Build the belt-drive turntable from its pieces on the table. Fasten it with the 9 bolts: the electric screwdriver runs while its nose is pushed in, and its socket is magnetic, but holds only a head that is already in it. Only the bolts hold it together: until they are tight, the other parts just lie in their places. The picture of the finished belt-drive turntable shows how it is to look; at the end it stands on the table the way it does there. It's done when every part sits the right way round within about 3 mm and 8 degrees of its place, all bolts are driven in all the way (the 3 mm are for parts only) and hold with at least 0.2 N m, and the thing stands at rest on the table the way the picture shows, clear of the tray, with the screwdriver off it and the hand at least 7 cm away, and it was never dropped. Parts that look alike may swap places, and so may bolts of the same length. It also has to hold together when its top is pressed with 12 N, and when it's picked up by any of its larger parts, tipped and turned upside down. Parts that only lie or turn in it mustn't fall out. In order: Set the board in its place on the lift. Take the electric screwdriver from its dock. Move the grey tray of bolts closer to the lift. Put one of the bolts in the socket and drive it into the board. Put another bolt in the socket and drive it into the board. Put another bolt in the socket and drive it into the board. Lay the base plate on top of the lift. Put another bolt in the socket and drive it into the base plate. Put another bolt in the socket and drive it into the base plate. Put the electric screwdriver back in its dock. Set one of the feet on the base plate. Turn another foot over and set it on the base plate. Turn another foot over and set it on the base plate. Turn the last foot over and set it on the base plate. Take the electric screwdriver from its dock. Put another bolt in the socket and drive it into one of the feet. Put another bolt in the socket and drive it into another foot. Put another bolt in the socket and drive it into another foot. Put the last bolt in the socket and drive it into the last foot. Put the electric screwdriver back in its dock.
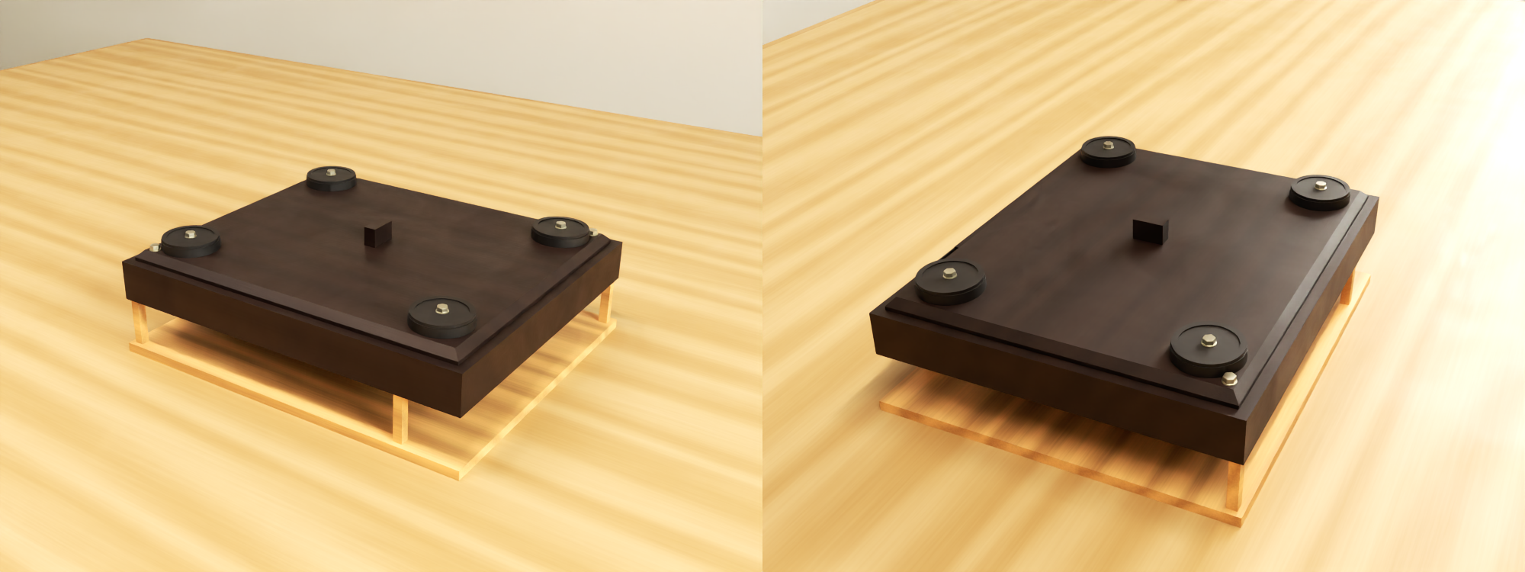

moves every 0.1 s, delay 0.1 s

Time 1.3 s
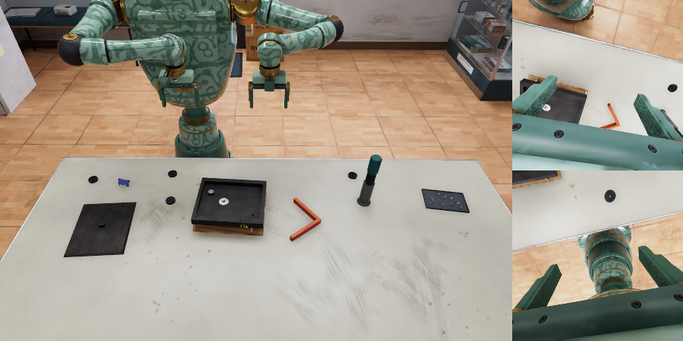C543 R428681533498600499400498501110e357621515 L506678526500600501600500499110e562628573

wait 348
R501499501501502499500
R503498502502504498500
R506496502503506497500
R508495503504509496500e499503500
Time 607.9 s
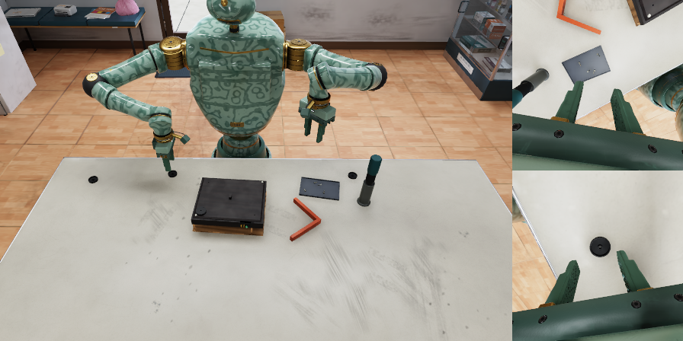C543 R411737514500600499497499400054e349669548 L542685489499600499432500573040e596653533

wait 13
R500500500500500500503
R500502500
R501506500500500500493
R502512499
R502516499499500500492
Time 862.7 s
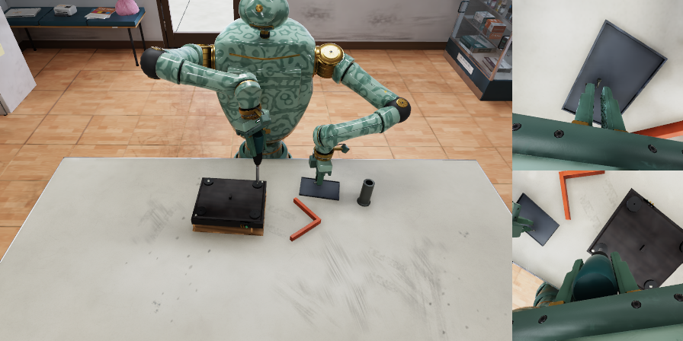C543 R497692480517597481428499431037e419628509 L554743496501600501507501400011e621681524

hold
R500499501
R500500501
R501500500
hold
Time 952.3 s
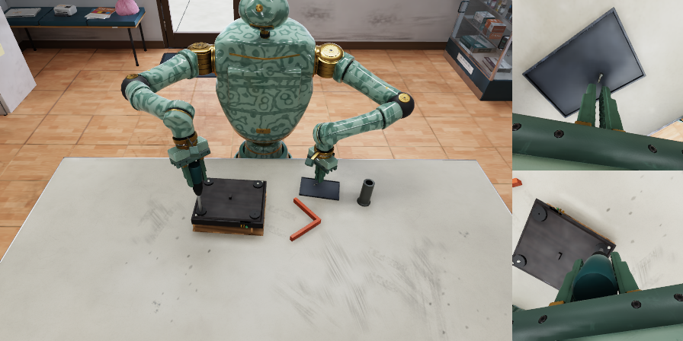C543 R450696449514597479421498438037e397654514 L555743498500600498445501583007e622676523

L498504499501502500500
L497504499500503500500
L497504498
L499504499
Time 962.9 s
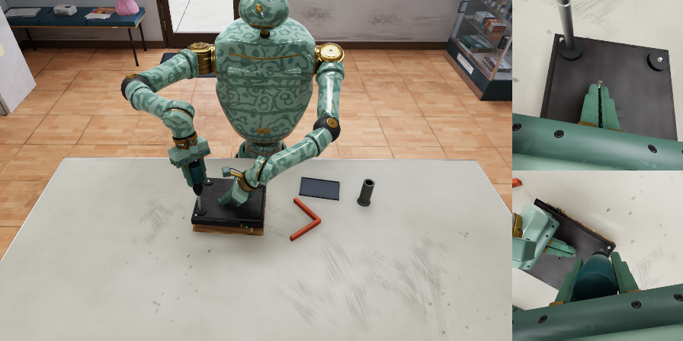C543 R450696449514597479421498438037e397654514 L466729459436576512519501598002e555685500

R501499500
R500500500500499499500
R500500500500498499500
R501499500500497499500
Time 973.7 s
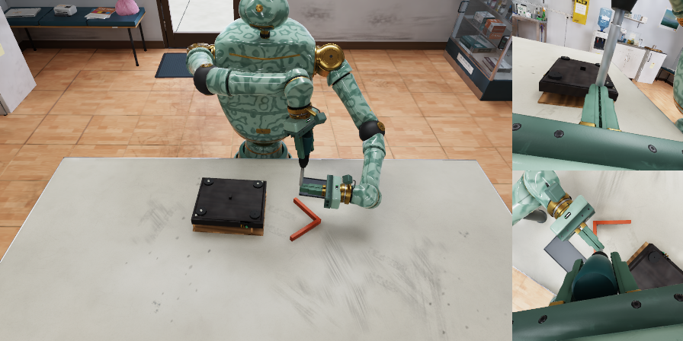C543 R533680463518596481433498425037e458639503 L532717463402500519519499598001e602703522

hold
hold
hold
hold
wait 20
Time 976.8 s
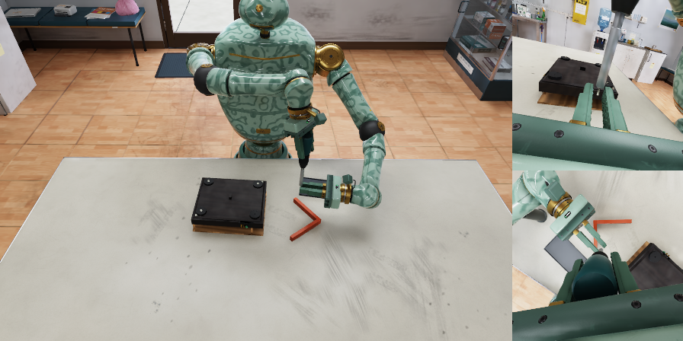C543 R533681463518597482433498425037e459639503 L532717463402500519519499598014e602703522

hold
hold
hold
L504499500
L510499499
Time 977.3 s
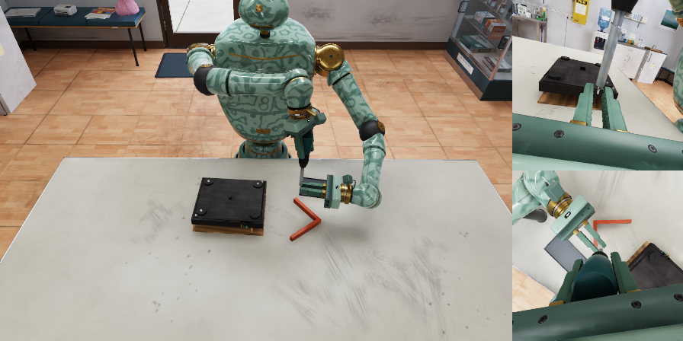C543 R533680463518597482433498425037e458639503 L532717463402499519519499598014e602703522

L517498497
R499498501 L522495496500500500496
R495499498 L524489496
R488500495500499500500 L522485497
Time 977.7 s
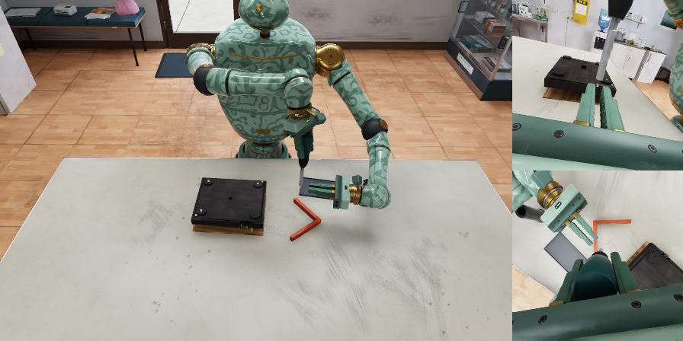C543 R533680463518597482433498425037e458639503 L540716462402500519519499598009e604701521

R478500490500498500500 L516486498
R470499486500497500500 L509491499
R463498482500496500500
R458498480500495500500
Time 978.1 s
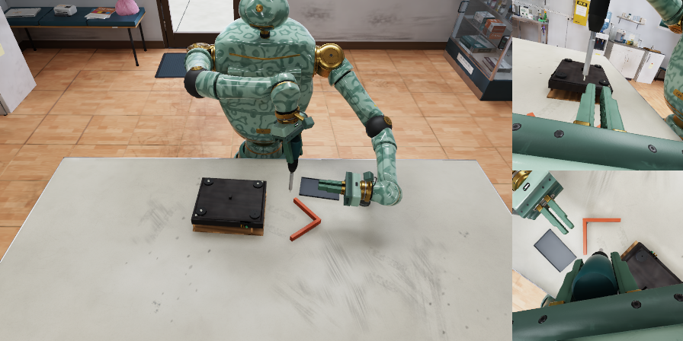C543 R522681458519597482436499423037e451640501 L546711460402500519519499598009e607697521

R456499480500495500500
R457499481500496501500
R460500482500496501500
R465504484500497500500
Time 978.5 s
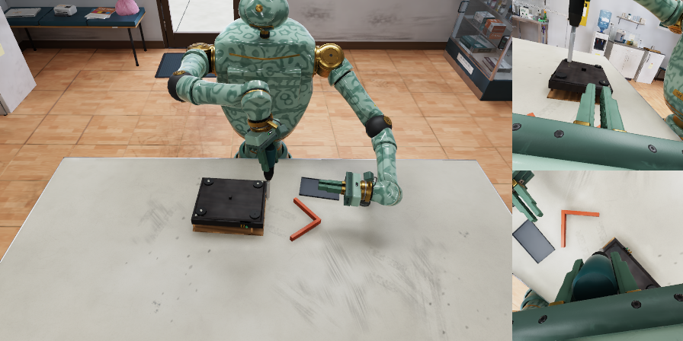C543 R503681449520597484442498419037e439643500 L546711460402500519519499598009e607697521

R477512490500498500500
R489516496
R498515500
R500510501
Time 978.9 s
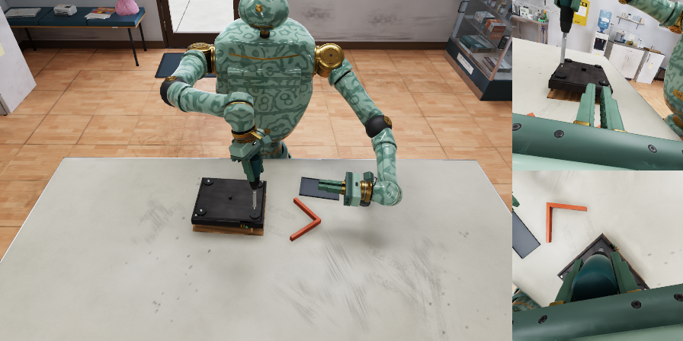C543 R495687445520597485444499417037e432648500 L546711460402500519519499598009e607697521

R500505501
hold
hold
hold
hold
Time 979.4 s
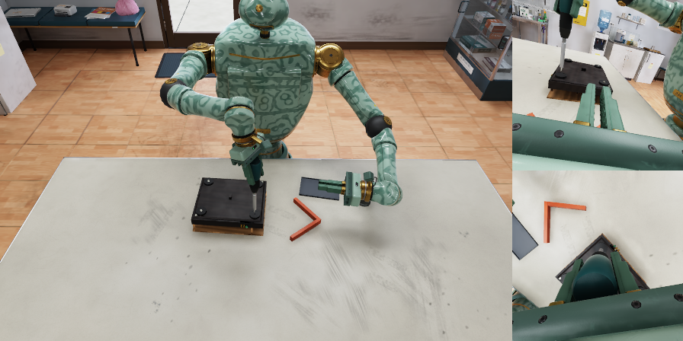C543 R495689445520597485444499417037e432650500 L546711460402500519519499598009e607697521

hold
hold
hold
hold
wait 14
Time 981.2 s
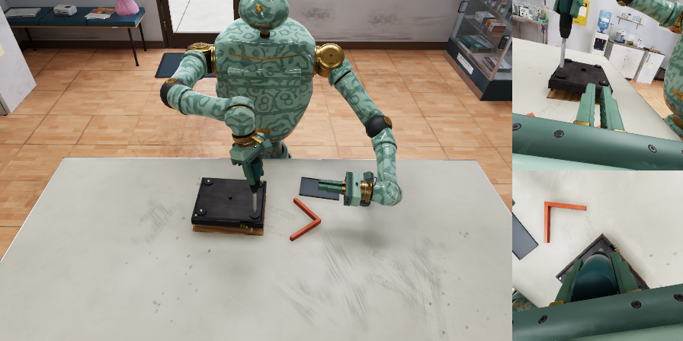C543 R495689445520597485444499417037e432650500 L546711460402500519519499598009e607697521

hold
hold
hold
hold
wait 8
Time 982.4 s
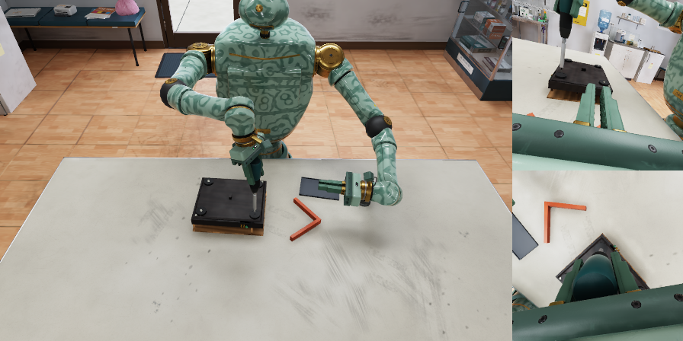C543 R495689445520597485444499417037e432650500 L546711460402500519519499598009e607697521

hold
hold
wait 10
R500500501
R500502501
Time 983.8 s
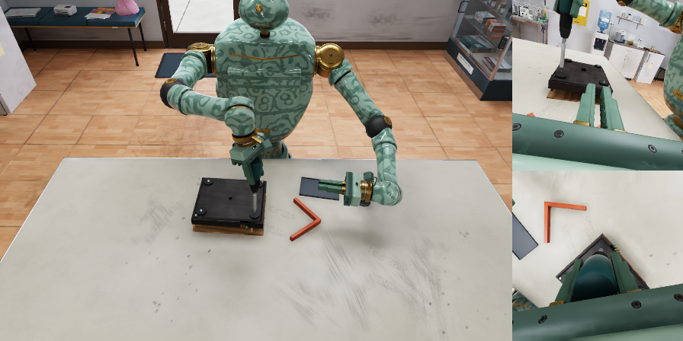C543 R495689445520597485444499417037e432650500 L546711460402500519519499598009e607697521

R499503501
R499504501
R500504502
R500503502
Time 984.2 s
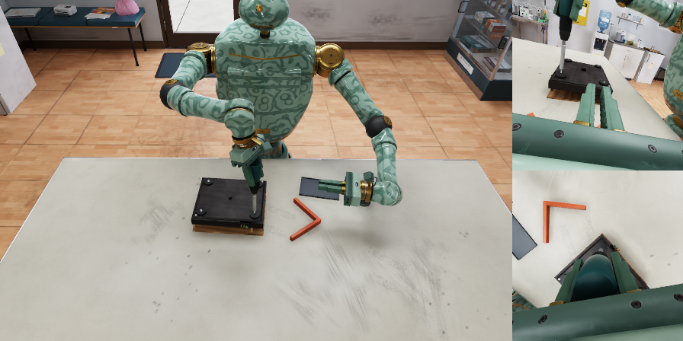C543 R495691445520597485444499417037e431651500 L546711460402500519519499598009e607697521

R500501501
R500501501
R500502501
R500502502
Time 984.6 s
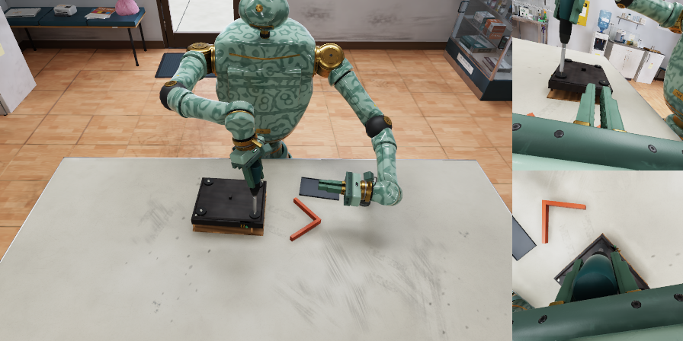C543 R495693445520597485444499417037e431652500 L546711460402500519519499598009e607697521

R500502502
R500503501
R500502501
R500498501
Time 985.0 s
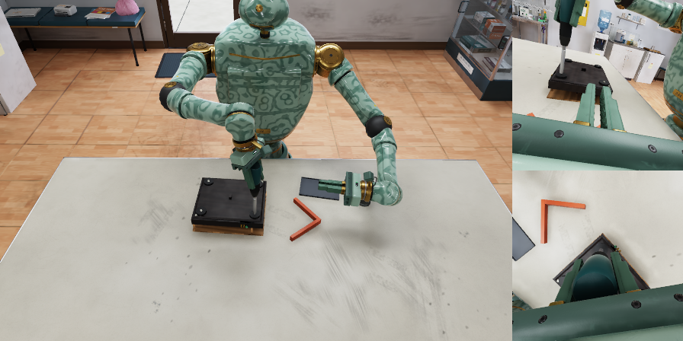C543 R495694445520597484444498417037e431653500 L546711460402500519519499598009e607697521

hold
hold
hold
hold
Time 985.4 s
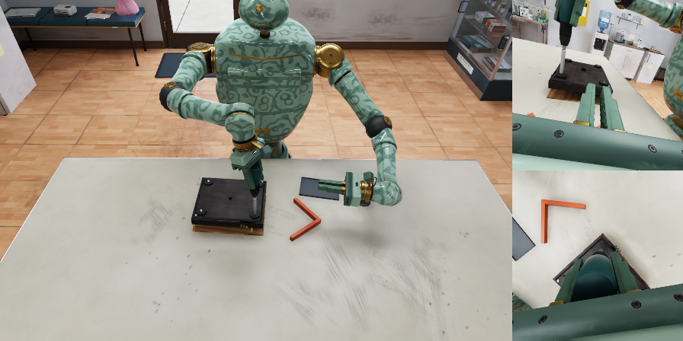C543 R495694445520597484444498417037e431653500 L546711460402500519519499598009e607697521

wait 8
R500499501
R501500501
hold
R501500501
R501500501
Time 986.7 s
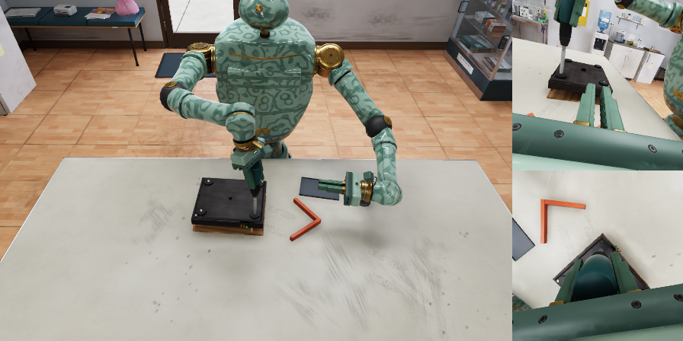C543 R495694445520597484444498417037e431652500 L546711460402500519519499598009e607697521

hold
R500500501
R499499501
hold
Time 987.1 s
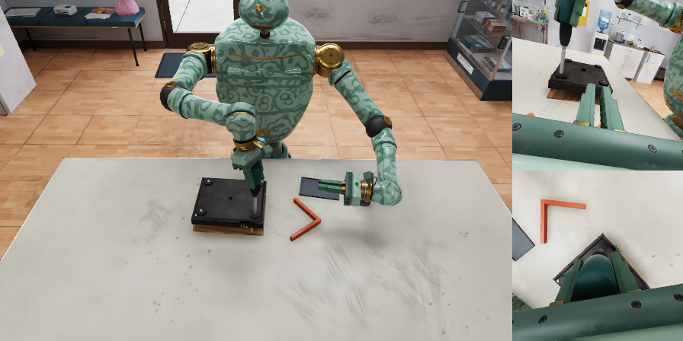C543 R495694445520597484444498417037e431652500 L546711460402500519519499598009e607697521

hold
hold
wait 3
Re501506499
hold
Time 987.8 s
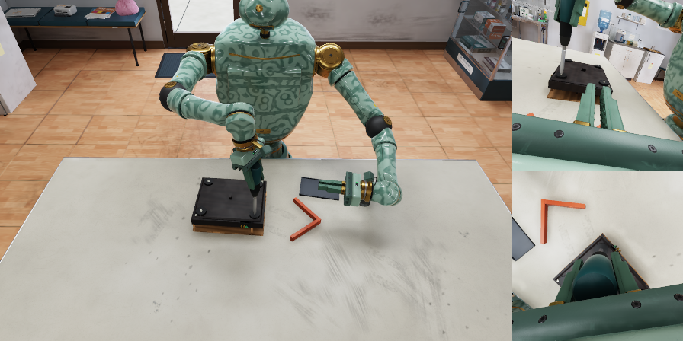C543 R495694445520597484444498417037e431653500 L546711460402500519519499598009e607697521

hold
R500500501
R500501501
R500503501
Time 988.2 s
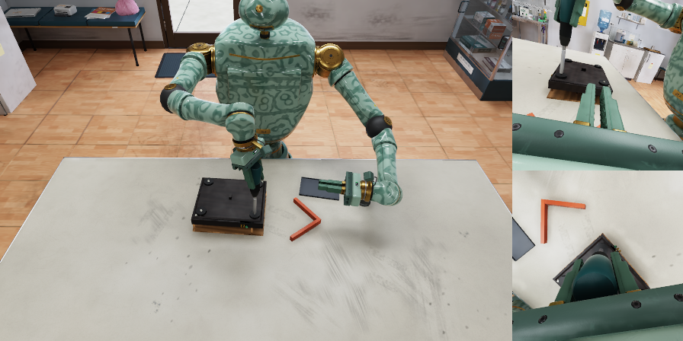C543 R495694445520597484444498417037e431654500 L546711460402500519519499598009e607698521

hold
R500503501
hold
hold
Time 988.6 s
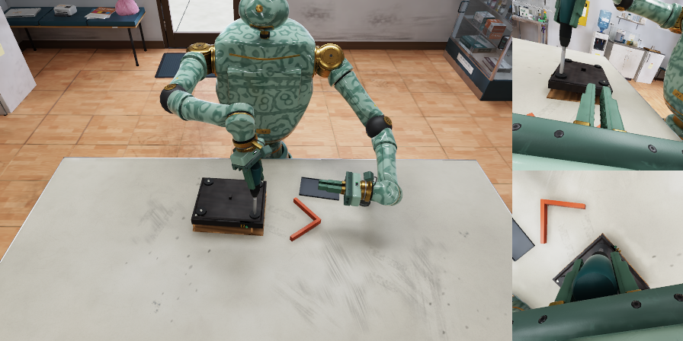C543 R495695445520597484444498417037e431654500 L546711460402500519519499598009e607698521

hold
hold
hold
R500504501
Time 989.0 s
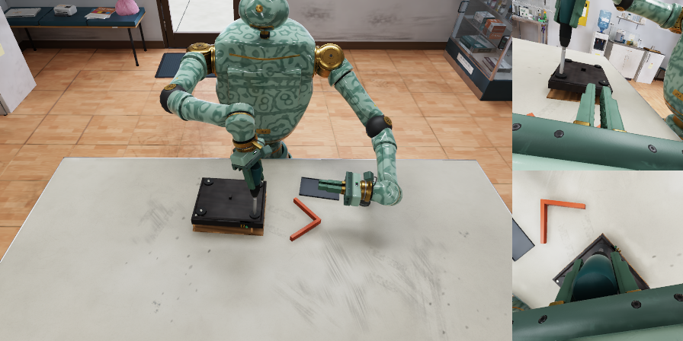C543 R495695445520597484444498417037e431655500 L546711460402500519519499598009e607698521

hold
hold
R500504500
hold
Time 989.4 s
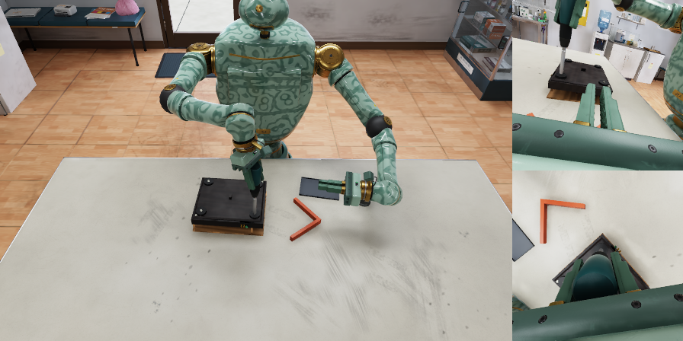C543 R495695446520597484444498417037e430655500 L546711460402500519519499598009e607698521

hold
R500504501
hold
R500505501
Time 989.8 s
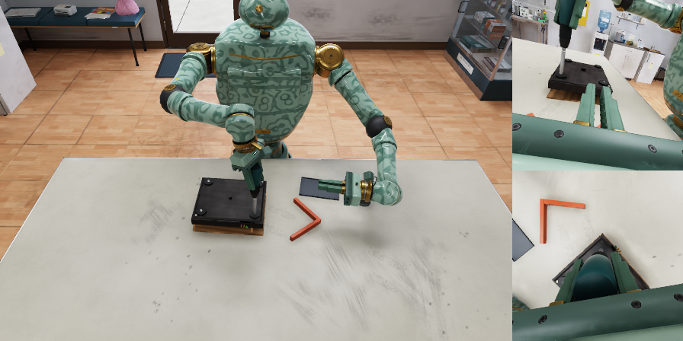C543 R495695446520597484444498417037e431655500 L546711460402500519519499598009e607698521

hold
hold
hold
hold
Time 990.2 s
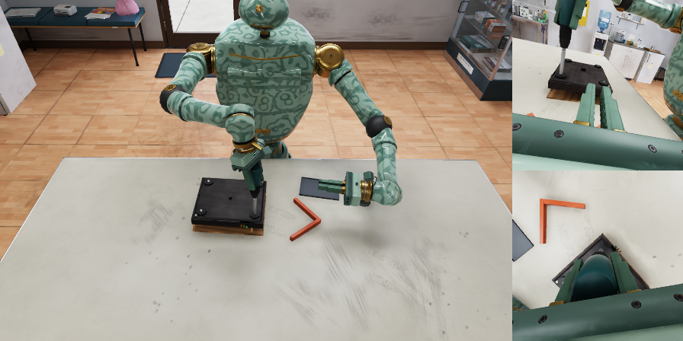C543 R495696446520597484444498417037e430655500 L546711460402500519519499598009e607698521

R500505500
hold
hold
hold
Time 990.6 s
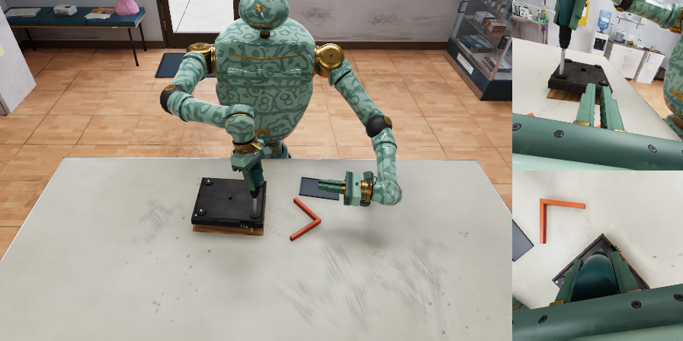C543 R495696445520597484444498417037e431655500 L546711461402500519519499598009e607698521

hold
hold
R500505501
hold
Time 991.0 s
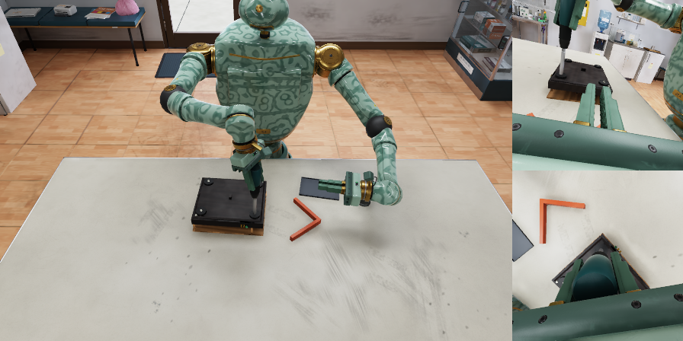C543 R495696445520597484444498417037e431655500 L546711460402500519519499598009e607698521

hold
hold
hold
R500505500
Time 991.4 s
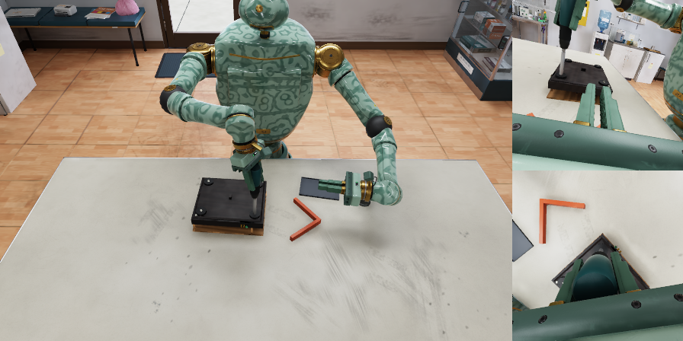C543 R495696445520597484444498417037e430655500 L546711460402500519519499598009e607698521

hold
hold
hold
R500505501
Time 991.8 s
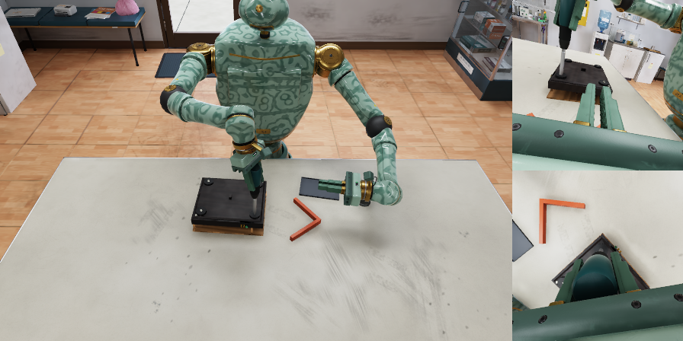C543 R495696445520597484444498417037e431656500 L546711461402500519519499598009e607698521

hold
hold
hold
hold
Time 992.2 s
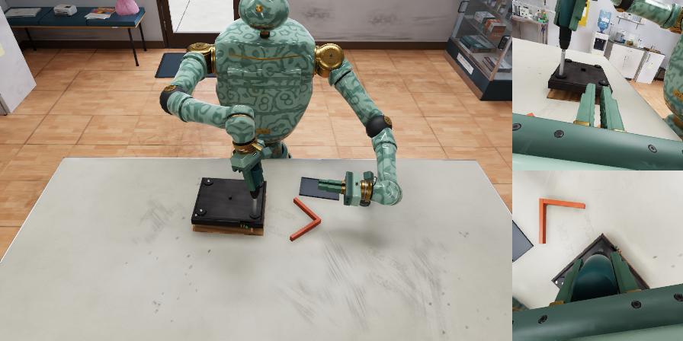C543 R495696446520597484444498417037e430656500 L546711461402500519519499598009e607698521

R500505500
hold
hold
hold
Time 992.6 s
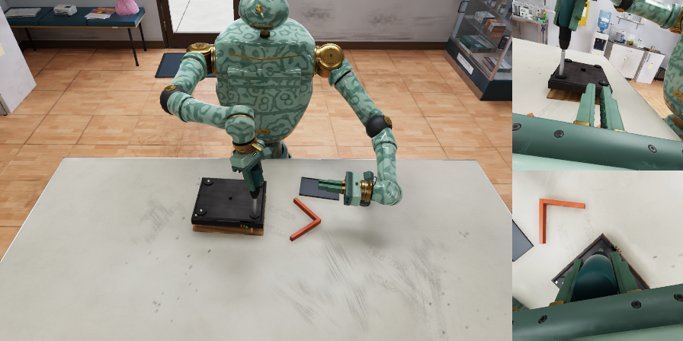C543 R495696445520597484444498417037e430656500 L546711461402500519519499598009e607698521

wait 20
L499500500
L495501500500500498500
L489501500499500496500
L477503500498500492500
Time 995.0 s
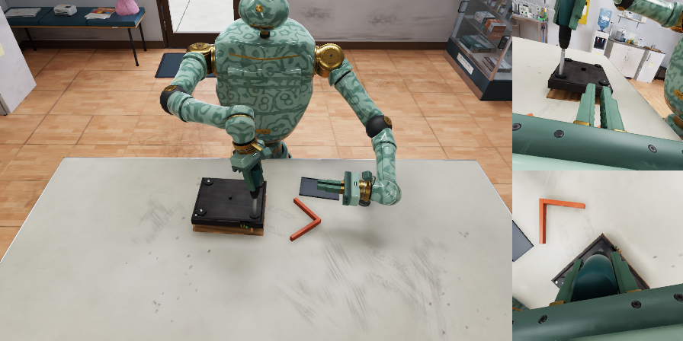C543 R495696445520597484444498417037e431656500 L545711461402502519519499598009e607698521

L466505499498500489500
L459507500498500486500
L455509501497500484500
L453509500496500483500
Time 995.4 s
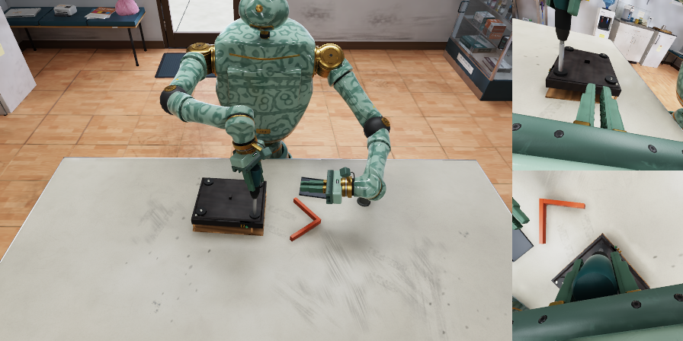C543 R495696445520597484444498417037e431656500 L529714461404519519519499598009e605698519

L452509499496499483500
L452508500497499483500
L455507500497499484500
L462508499497500486500
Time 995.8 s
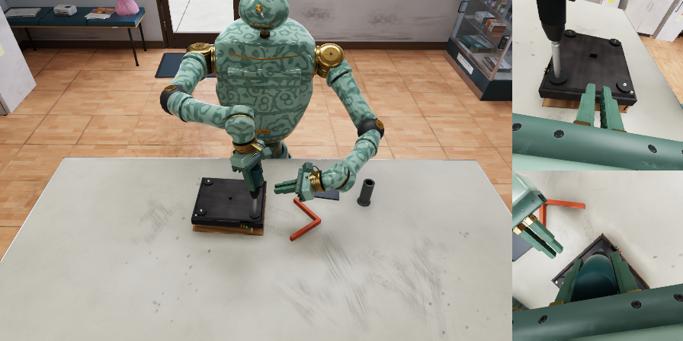C543 R495696445520597484444498417037e431656500 L509717461412543517519499598009e598696513

L470511499497500489500
L481512499498500493500
R501505501 L490512499499499496500
L496512499500499498500
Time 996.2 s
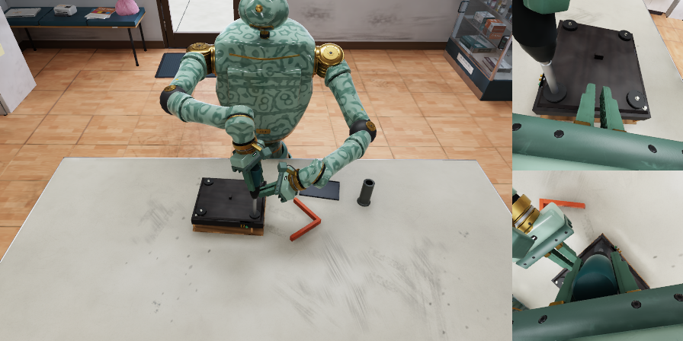C543 R495696445520597484444498417037e431656500 L497722461418556516519500598009e589693507

L498512500500500499500
L499512500
L500511500
L501509501
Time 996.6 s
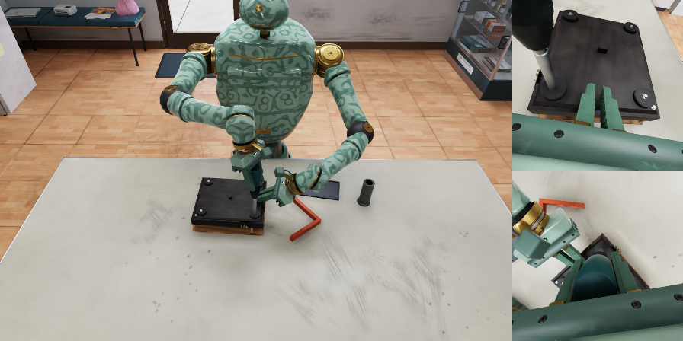C543 R495696445520597484444498417037e431656500 L496727461419557515519500598009e587695507

L501507501
L500505500
hold
hold
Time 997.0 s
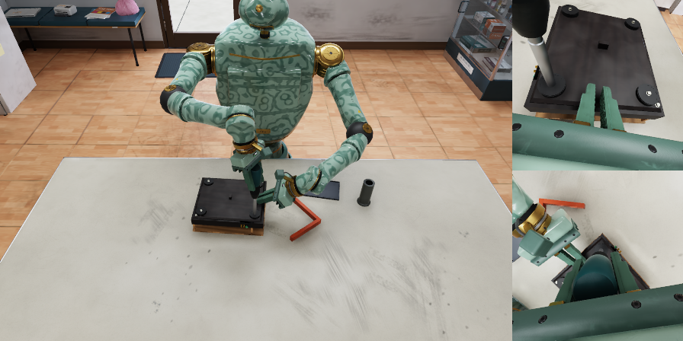C543 R495696446520597484444497417037e431656500 L497729461419557515519500598009e587696508

hold
hold
hold
hold
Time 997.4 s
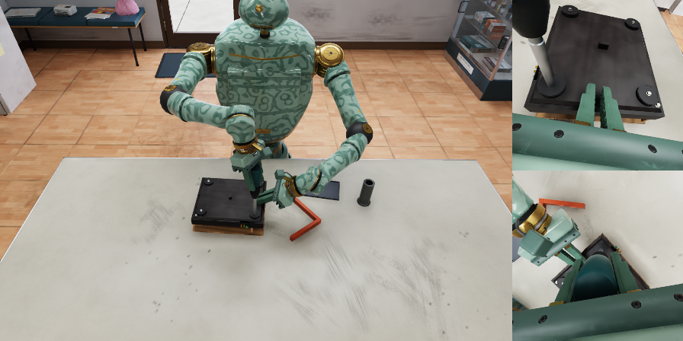C543 R495696446520597484444498417037e431656500 L496729461419556515519500598009e587696508

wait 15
R500504500
R500501500
R500499500501499500500
R501500500501498500500
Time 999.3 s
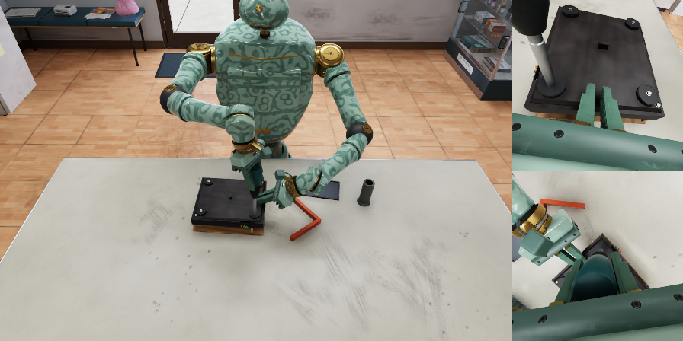C543 R495696445520597484444498417037e431655500 L496729461419556515519500598009e587696508

R501500500501498500500
R500500501501498499500
R500499501500498499500
R500497501
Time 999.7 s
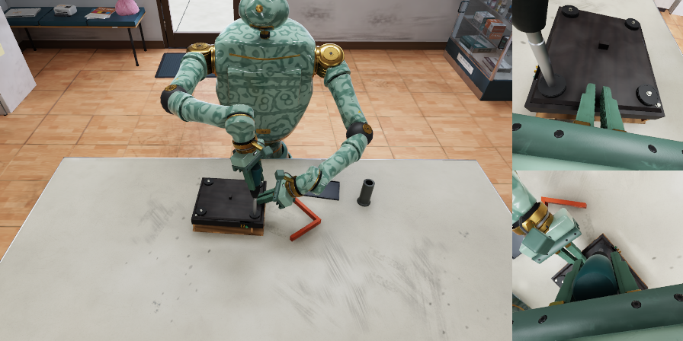C543 R495695445521597485447498416037e431655500 L497729461419556515519500598009e587696508

R500496501
R500493501
R500493501
hold
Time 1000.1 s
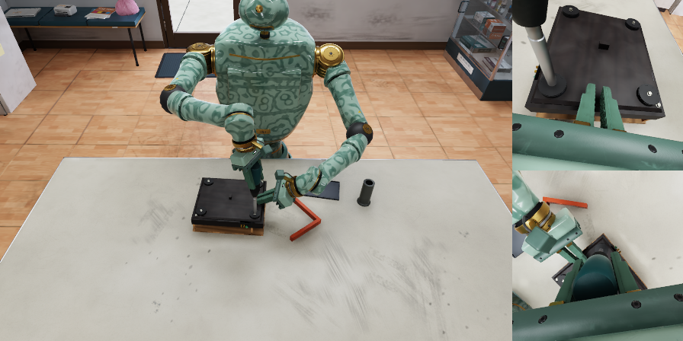C543 R495694446521597485447499415037e431655500 L497729460419556515519500598009e587696508

hold
hold
hold
hold
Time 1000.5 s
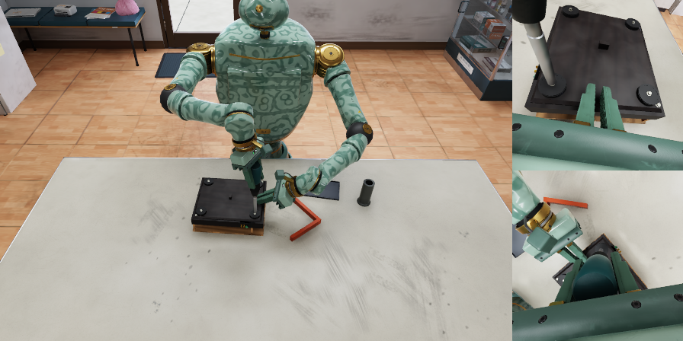C543 R495694446521597485447499415037e431654500 L497729460419556515519500598009e587696508

hold
hold
hold
hold
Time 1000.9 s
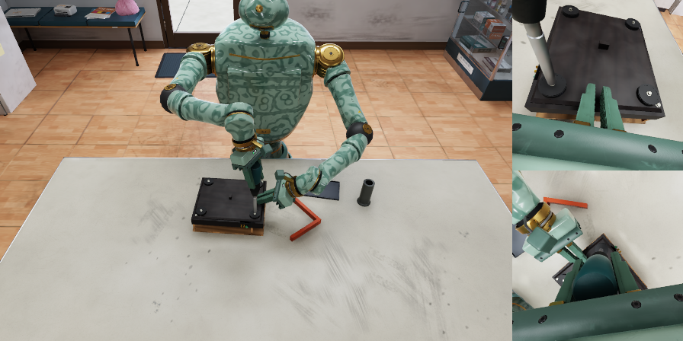C543 R495694446521597485447499415037e431654500 L497729460419556515519500598009e587696508

hold
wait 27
R500495501 L500499501
R501490501 L500494501
R501483501 L501484501
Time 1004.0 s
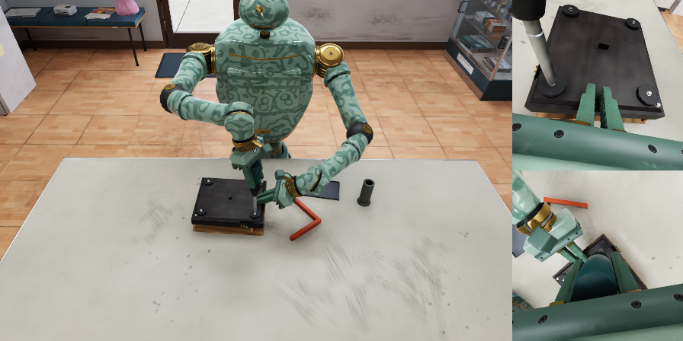C543 R495693446521597485447499415037e431654500 L497729460419557515519500598009e587696508

R502475503 L503473501501499499500
R510474511500501500500 L512471503504496496505
R522480523 L527476507509492490500
R531486532500502500500 L540481511513487486506
